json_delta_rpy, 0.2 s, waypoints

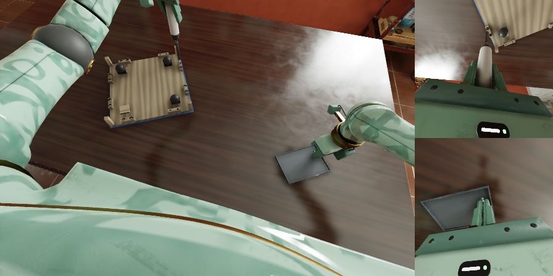R 438 -264 776, 0 0 -100, 55 -83 0, 2. L 672 293 983, 31 -6 -95, 17 98 0, 30. Base. Camera 138 18 1321, 42 13 -90, 29 -96 0

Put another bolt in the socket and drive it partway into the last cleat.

{"right": {"position": {"x": -0.5, "y": 0.4, "z": 8.4}, "grip": 0.05}, "left": {"position": {"x": -0.3, "y": 0.0, "z": 1.0}, "grip": 0.00}}
